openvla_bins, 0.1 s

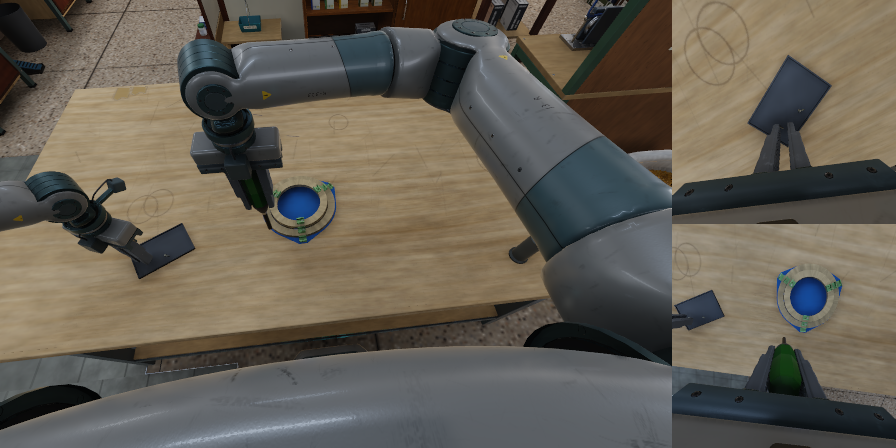R -153 -46 574, -1 49 87, 99 -9 7, 34. L -487 84 722, -1 50 86, 97 21 -11, 13. Camera 702, 0 -50 -86

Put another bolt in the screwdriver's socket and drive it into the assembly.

128 128 128 128 128 128 47 128 129 128 128 115 106 27
